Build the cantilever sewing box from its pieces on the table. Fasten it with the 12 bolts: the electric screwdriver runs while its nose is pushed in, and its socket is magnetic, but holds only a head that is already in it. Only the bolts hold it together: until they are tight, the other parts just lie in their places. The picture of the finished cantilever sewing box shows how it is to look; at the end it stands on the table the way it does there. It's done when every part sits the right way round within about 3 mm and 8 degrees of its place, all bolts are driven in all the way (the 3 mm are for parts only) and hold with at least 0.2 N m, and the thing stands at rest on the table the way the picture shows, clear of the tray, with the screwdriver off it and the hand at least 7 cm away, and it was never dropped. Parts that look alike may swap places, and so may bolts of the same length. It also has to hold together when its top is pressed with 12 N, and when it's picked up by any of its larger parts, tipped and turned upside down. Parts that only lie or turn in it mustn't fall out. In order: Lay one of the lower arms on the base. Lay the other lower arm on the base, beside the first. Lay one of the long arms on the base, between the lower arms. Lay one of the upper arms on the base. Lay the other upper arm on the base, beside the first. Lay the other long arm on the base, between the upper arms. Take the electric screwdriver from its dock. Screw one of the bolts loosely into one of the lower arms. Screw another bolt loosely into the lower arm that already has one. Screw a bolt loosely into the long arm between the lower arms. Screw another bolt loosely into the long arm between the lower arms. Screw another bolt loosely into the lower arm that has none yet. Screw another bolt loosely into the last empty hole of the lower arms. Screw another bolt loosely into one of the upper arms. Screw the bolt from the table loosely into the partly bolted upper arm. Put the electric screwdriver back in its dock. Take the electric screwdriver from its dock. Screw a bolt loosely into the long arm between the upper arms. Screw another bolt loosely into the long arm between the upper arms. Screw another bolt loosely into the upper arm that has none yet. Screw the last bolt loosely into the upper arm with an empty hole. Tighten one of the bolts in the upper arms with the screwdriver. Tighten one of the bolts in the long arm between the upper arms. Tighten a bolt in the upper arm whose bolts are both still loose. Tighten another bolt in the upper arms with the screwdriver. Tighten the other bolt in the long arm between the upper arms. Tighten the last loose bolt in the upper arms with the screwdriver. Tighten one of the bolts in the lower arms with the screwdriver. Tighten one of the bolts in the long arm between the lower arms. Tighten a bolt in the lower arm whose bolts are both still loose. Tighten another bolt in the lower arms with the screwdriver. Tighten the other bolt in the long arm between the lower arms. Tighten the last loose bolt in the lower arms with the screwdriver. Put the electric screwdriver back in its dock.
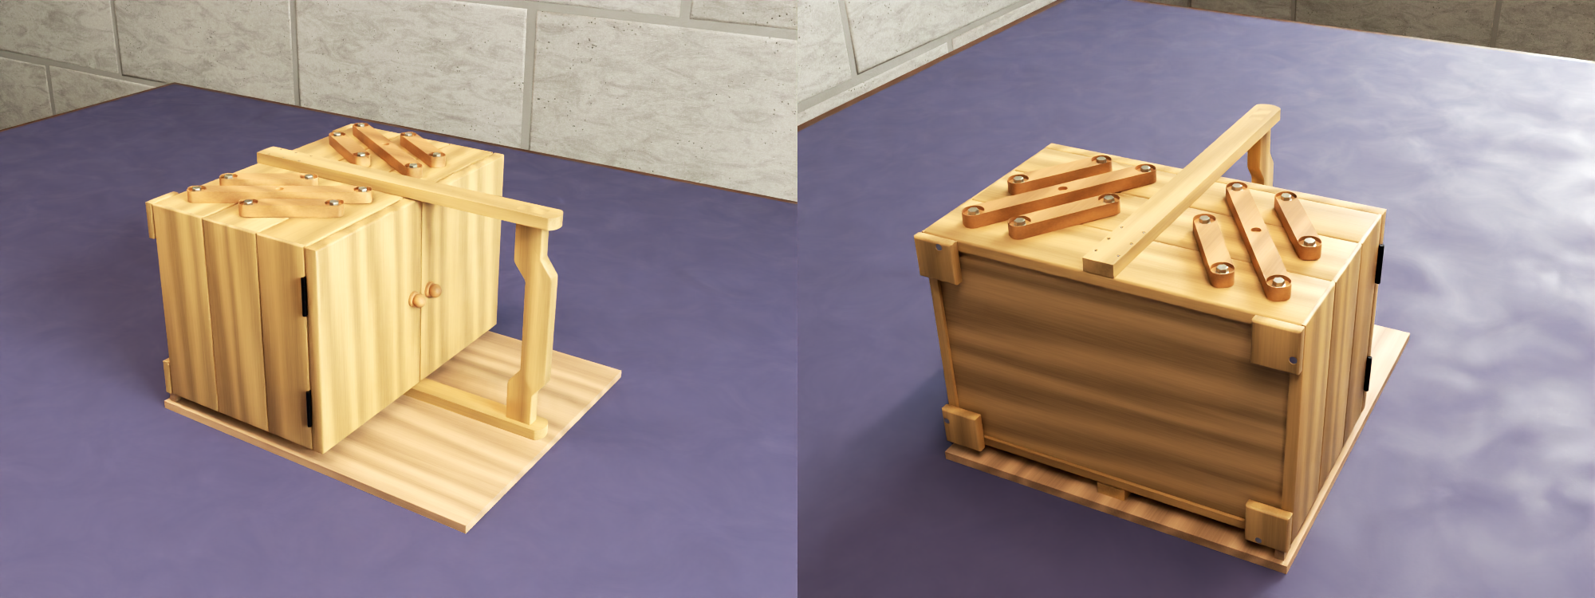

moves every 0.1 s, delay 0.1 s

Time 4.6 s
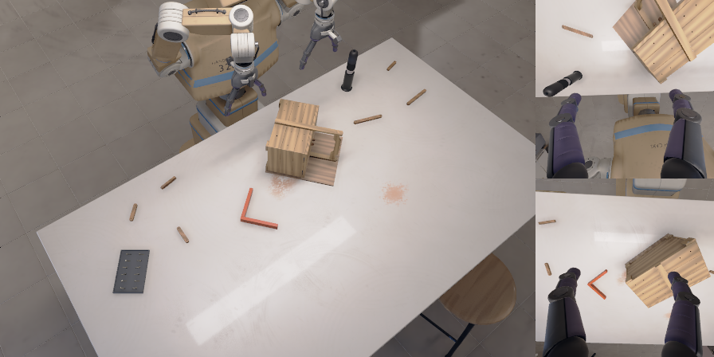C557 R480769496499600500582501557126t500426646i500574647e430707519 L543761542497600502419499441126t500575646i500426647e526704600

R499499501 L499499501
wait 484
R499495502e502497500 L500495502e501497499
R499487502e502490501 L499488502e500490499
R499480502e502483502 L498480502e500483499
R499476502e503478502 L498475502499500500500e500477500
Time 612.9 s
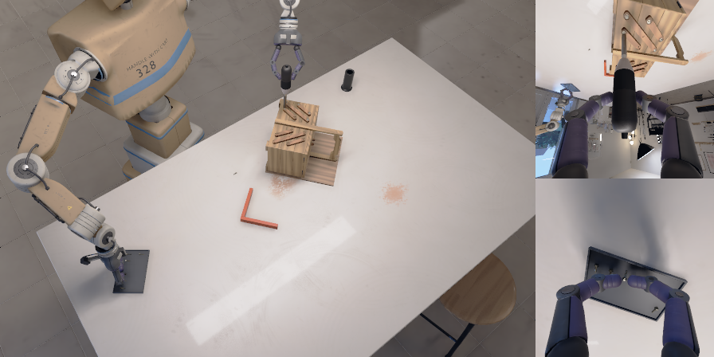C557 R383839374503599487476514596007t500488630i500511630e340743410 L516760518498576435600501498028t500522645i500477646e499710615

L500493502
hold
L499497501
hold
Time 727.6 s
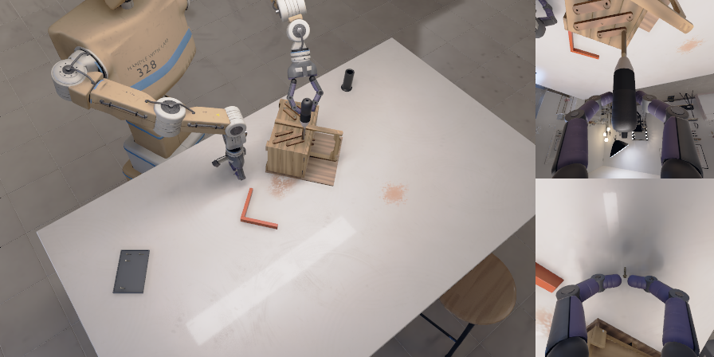C557 R471841474497600505453494588007t500488630i500511630e425748463 L531762483514574434598501522028t500522645i500477646e498711579

hold
hold
hold
hold
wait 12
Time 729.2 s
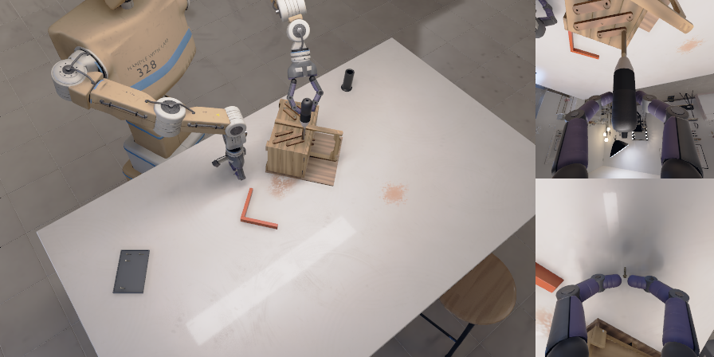C557 R471841474497600505453494588007t500488630i500511630e425748463 L531762483514574434598501522028t500522645i500477646e498711579

hold
L498499501
L498501501
L498503501
L498504501
L498505500
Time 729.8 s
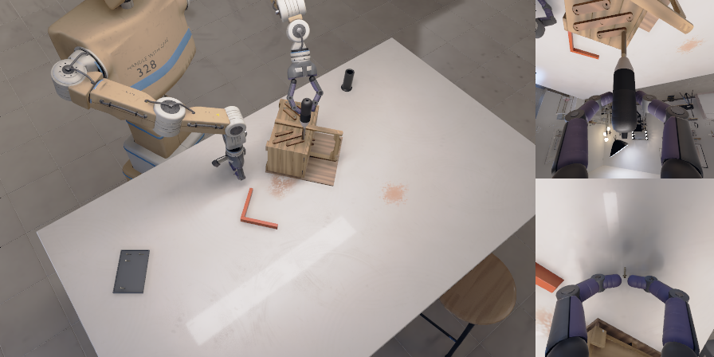C557 R471840474497600505453494588007t500488630i500511630e425748463 L531763483514574434598501522028t500522645i500477646e498711580

L498505500
hold
hold
hold
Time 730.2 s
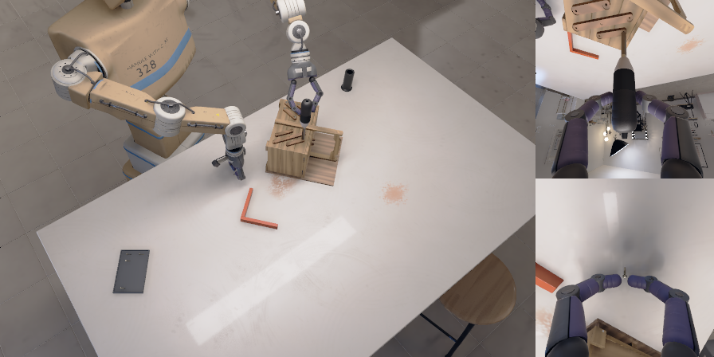C557 R471840474497600505453494588007t500488630i500511630e425748463 L531763483514574434598501522028t500522645i500477646e498712580

L498504500
hold
hold
L498503501
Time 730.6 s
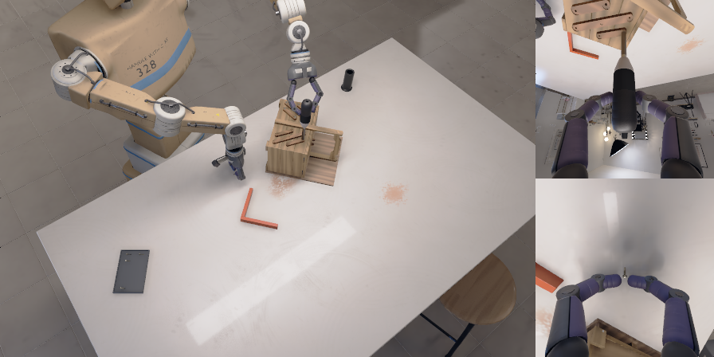C557 R471840474497600505453494588007t500488630i500511630e425748463 L531763483514573434598501522028t500522645i500477646e498712579

hold
hold
hold
L498501501
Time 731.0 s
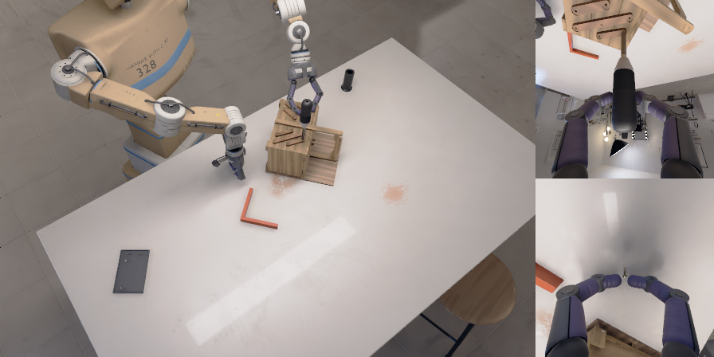C557 R471840474497600505453494588007t500488630i500511630e425748463 L531763483514574434598501522028t500522645i500477646e498712580

L498499501
L498498500
L497497500
L497496500
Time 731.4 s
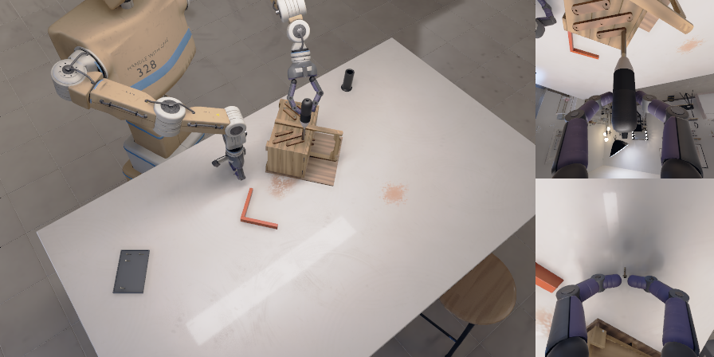C557 R471841474497600505453494588007t500488630i500511630e425748463 L531763483514574434598501522028t500522645i500477646e498711579

L498494500
L498491500
L498488501
L498489501
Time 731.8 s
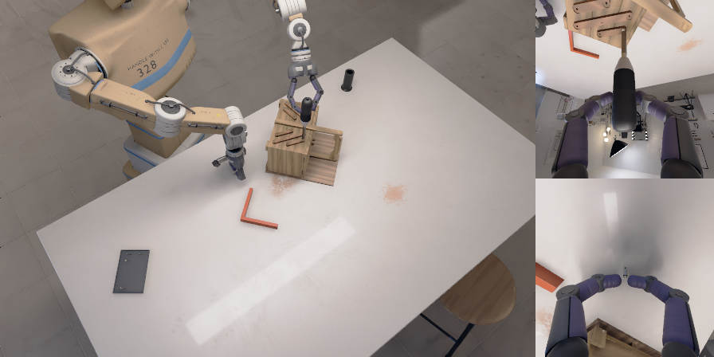C557 R471840474497600505453494588007t500488630i500511630e425748462 L531760483514574434598501522028t500522645i500477646e498710579

R497498500 L498491500
L497493500
L497495500
hold
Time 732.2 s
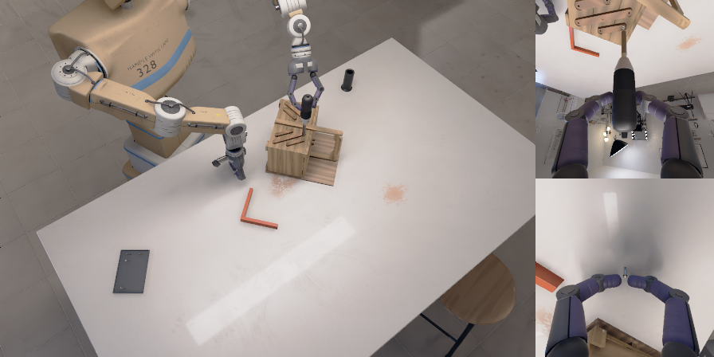C557 R471840474497600505453494588007t500488630i500511630e425748463 L531758483514574434598501522028t500522645i500477646e497708579

hold
hold
hold
hold
hold
hold
hold
hold
hold
hold
hold
hold
hold
hold
hold
Li500541478
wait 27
R496499500
R495500500
R494500499500499500500
R494500499
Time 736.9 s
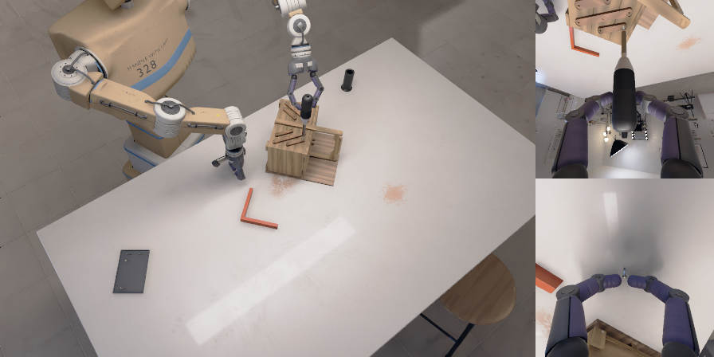C557 R471841474497600505453494588007t500488630i500511630e425748462 L531758483514574434598501522028t500522645i500477646e497708579

R495502500
R497503500
R497502499
R497502500
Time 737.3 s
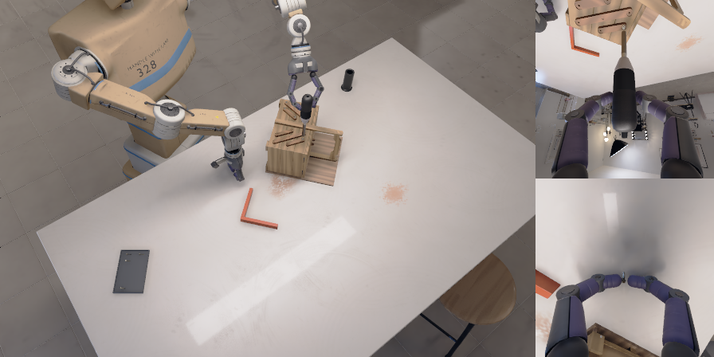C557 R470843474496600505452494588007t500488630i500511630e424749462 L531758483514574434598501522028t500522645i500477646e497708579

R497502500
R497502500
R497502500
R497497500
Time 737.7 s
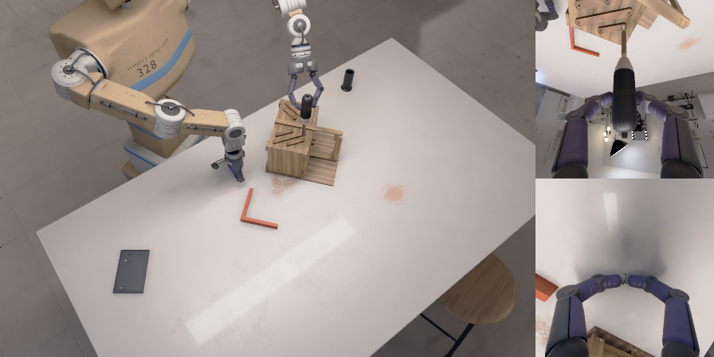C557 R470844474497600505452494588006t500488629i500511630e424750463 L531758483514574434598501522028t500522645i500477646e497708579

Rt500499502
hold
hold
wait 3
R496501500
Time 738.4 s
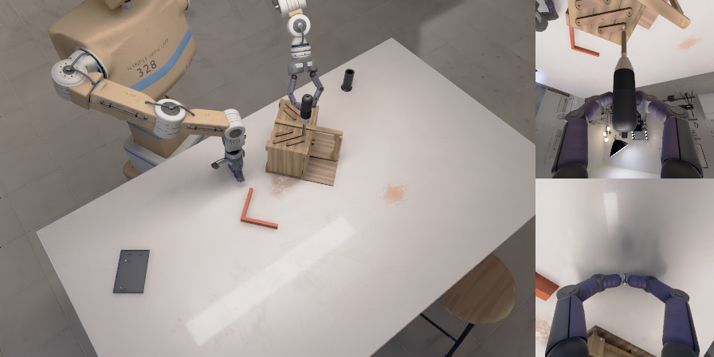C557 R470843474497600505452494588007t500488630i500511630e424750462 L531758483514574434598501522028t500522645i500477646e497708579

R496503500t500504500i500497500
R496503500t500505500i500495500
R496502501t500504501
Rt500502501i500495500
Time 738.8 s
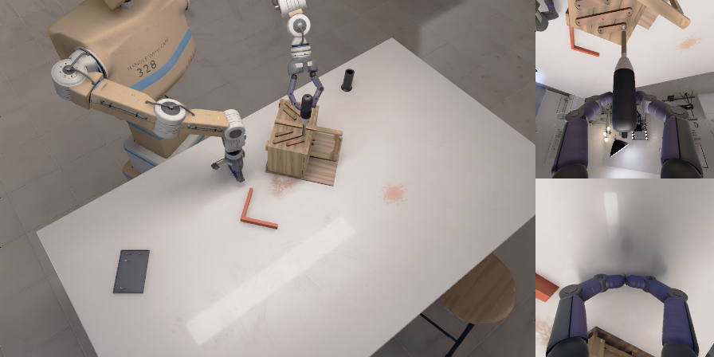C557 R470844473497600505452494588000t500492628i500509630e424750463 L531758483514574434598501522028t500522645i500477646e497708579

Rt500498501i500500501
Rt500499500i500497498
Rt500501500i500496498
hold
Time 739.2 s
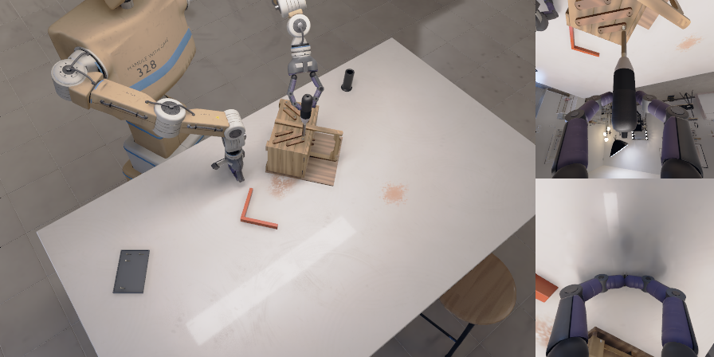C557 R470844473497600505452494588000t500492628i500507629e424750463 L531758483514574434598501522028t500522645i500477646e497708579

hold
R496497500t500501500
R497492501t500502500i500495498
R497488500t500503499i500495498
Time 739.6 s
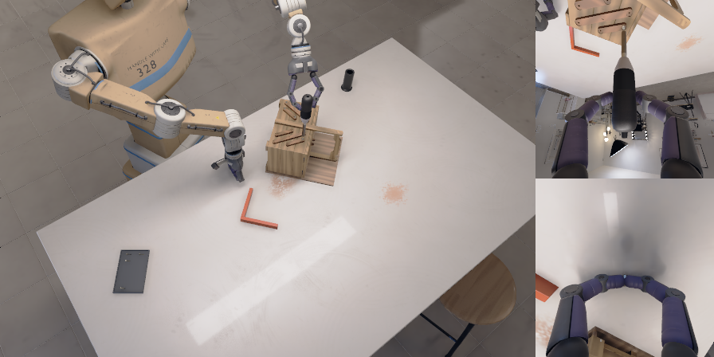C557 R470843474497600505452494588000t500492629i500506629e424749462 L531758483514574434598501522028t500522645i500477646e497708579

R497486499t500504498i500494497
R498490500t500505497i500493496
Ri500492496
R497498500t500506497
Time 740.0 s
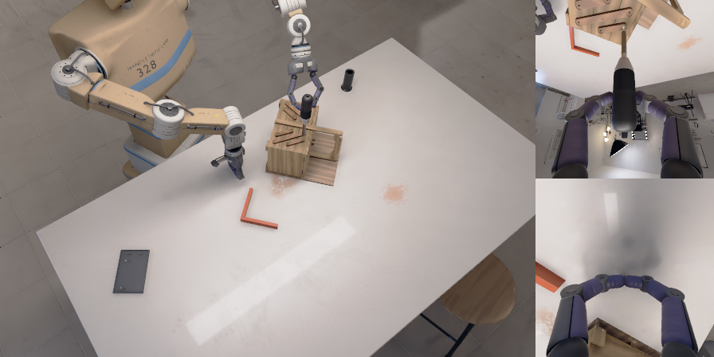C557 R470840474497600505452494588000t500493629i500506630e424747460 L531758483514574434598501522028t500522645i500477646e497708579

hold
Ri500492495
hold
hold
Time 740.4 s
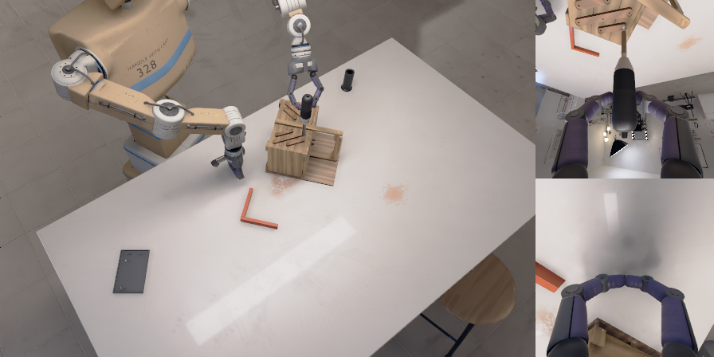C557 R470840473497600505452494588000t500493629i500506630e424747460 L531758483514574434598501522028t500522645i500477646e497708579

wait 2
Rt500505496
hold
R497496500 L498497501
R497491500 L498494501
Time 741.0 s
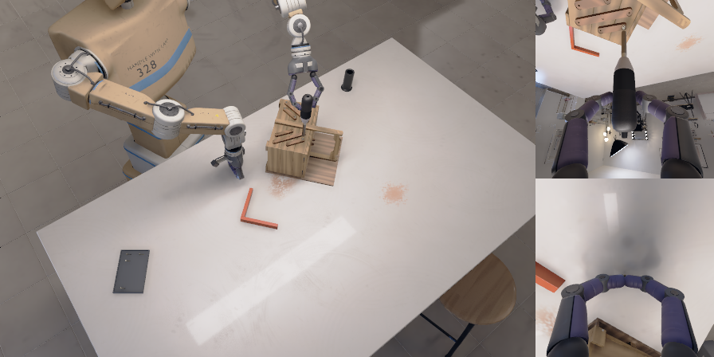C557 R470839473496600505452494588000t500493629i500506630e424747460 L531758483514574434598501522028t500522645i500477646e497708579

R497484500501500498500 L495490500
R496476502505499494500t500505497i500492496e491487466 L489487500500502500500
R495472503509499490500t500502498i500496498 L482485501500504500500
R494475504512499485500 L474485503500505500500
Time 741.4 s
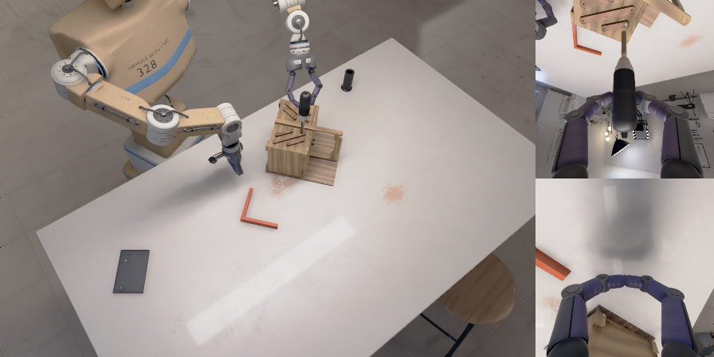C557 R470830474505599511451493587000t500493629i500506630e420743446 L527753483512574434598501519028t500522645i500477646e497706580

R493478506514499482500t500503498 L468484505501506500500
R493479507515499481500 L465483505501506500500
R494480507515499481500 L464483504500507501500
R495480507515499480500 L464483504500507501500
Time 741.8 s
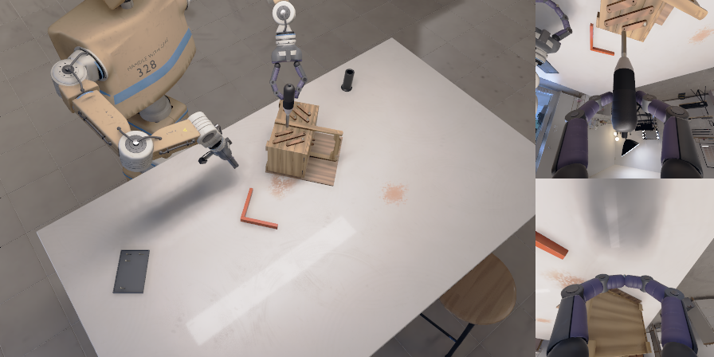C557 R469822477529591528448490585000t500493629i500506630e407746430 L514748485507574434599500512028t500522645i500477646e497703583

R495481507515499480500 L465484504500507500500
R494482507515499480500 L464486504500507500500
R494482508514499480500 L463488504500507501500
R495482508514500479500i500497499 L462490504500508501500
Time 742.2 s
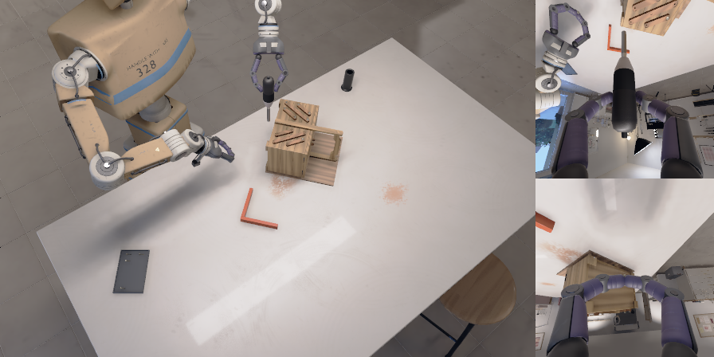C557 R467814481553572546443489582000t500493629i500506630e387753418 L499742486500574433600501501028t500522645i500477646e496700586

R495482507514500479500 L462493505500508501500
R496482507514500479500i500496498 L462497505500507501500
R496483508514501479500t500504498i500495498 L462499505499507500500e499498500
R497483507513501479500t500505497i500494497 L462500505499507500500
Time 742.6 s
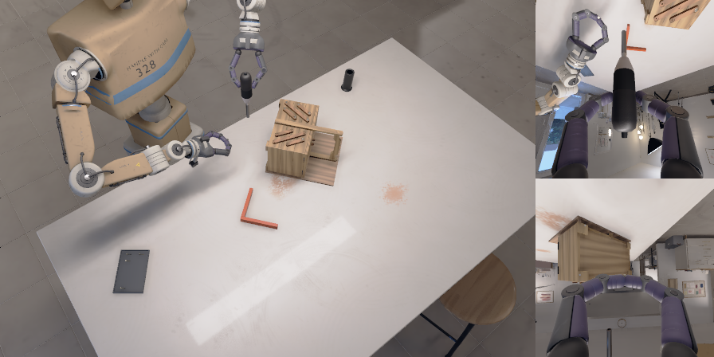C557 R466805484570543557440491580000t500493629i500506630e370762416 L482740488493574433600501491028t500522645i500477646e496699586

R497483507513501478500 L463500506500507501500
R498484508513502478500t500506496i500492496 L467501505500507501500
R498484508513502479500 L473504504499506501500
R497484508513502479500i500491495 L482509504499504500500
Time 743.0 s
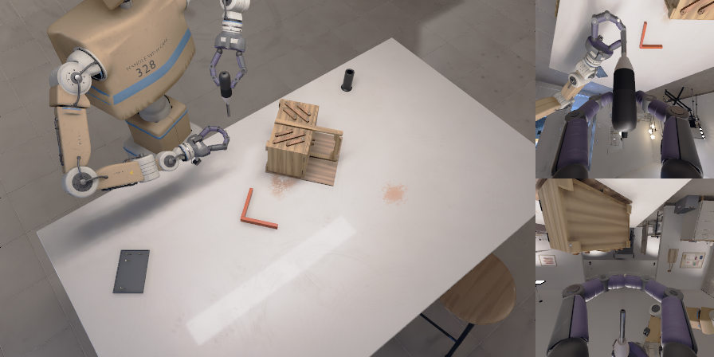C557 R465796488579503561440496580000t500494629i500505630e361773422 L465742490485573433598501480028t500522645i500477646e496699585

R497485508511502481500 L491512503500502500500
R498489506508502486500t500507495 L496509502
R499493504505502492500t500505496i500495497 L499505502
R499497502503501496500t500503498i500497499
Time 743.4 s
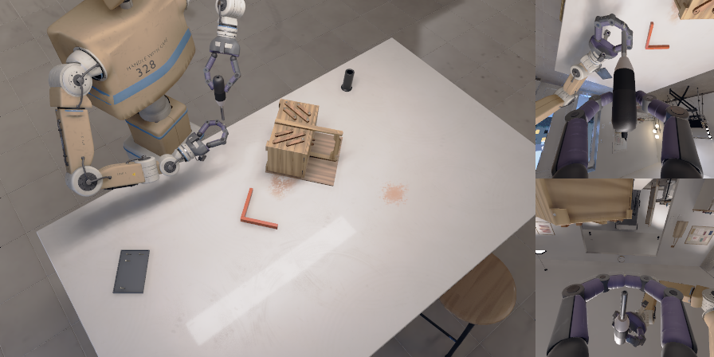C557 R464791490579481558441498580000t500494629i500505630e360779428 L463746490484573434598501478028t500522645i500477646e497701584

L499499501
Rt500504497
hold
hold
hold
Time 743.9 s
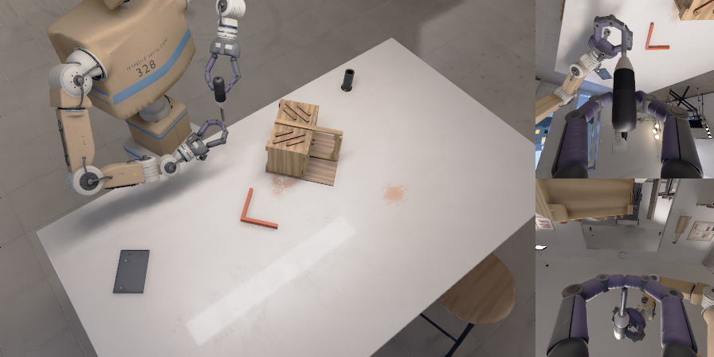C557 R464791490579478557441498581000t500494630i500505630e360781430 L463747490484573434598501478028t500522645i500477646e497702584

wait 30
L499500501
L499502500
L499503500
L499503501
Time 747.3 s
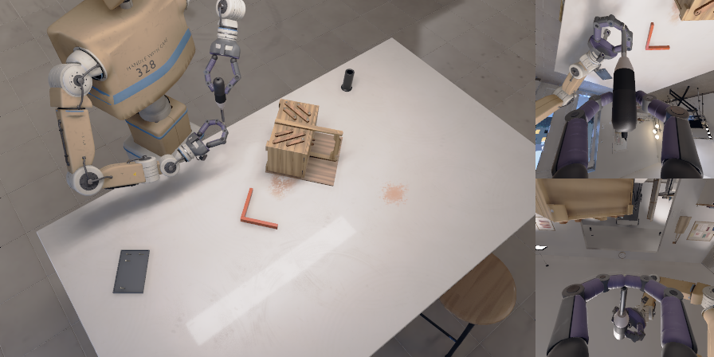C557 R464791490579478557441498581000t500494630i500505630e360781430 L463748490484573434598501478028t500522645i500477646e497703584

L499502501
L499501502
L499501502
L499501502
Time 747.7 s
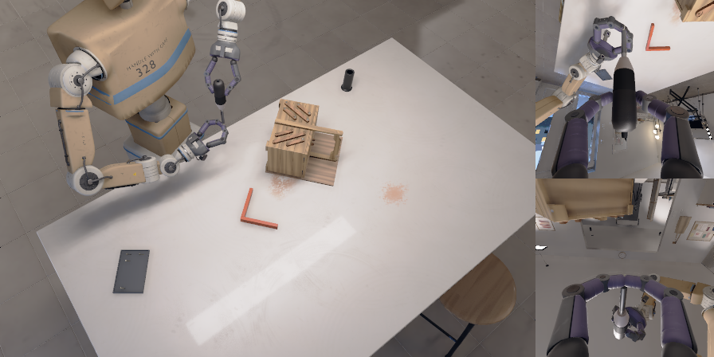C557 R464791490579478557441498581000t500494630i500505630e360781430 L463750490484573434598501478028t500522645i500477646e497704584

R500498501 L499500502
L499500501
hold
L499499501
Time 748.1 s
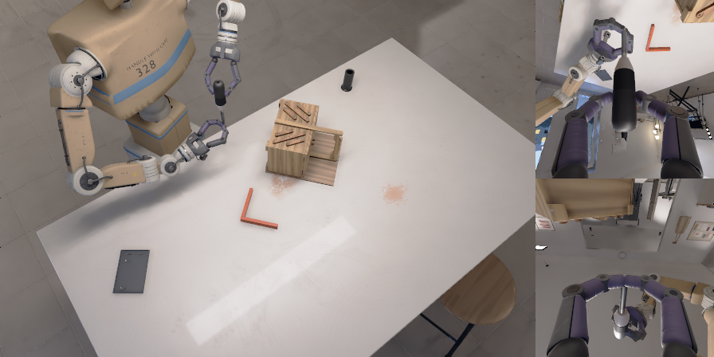C557 R464791490579478557441498581000t500494630i500505630e360781429 L463751490484573434598501478028t500522645i500477646e497704584

L498498501
hold
L498498501
L499499501
